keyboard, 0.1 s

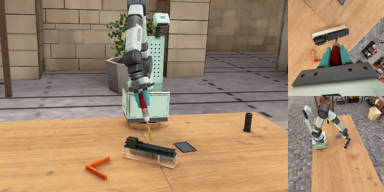R 12 428 1426, 27 93 -26, 87 -35 -35, 30. Camera 693, 1 26 97, 100 -3 0

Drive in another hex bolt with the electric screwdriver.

> a14 r8 w4 i3 j2 x30
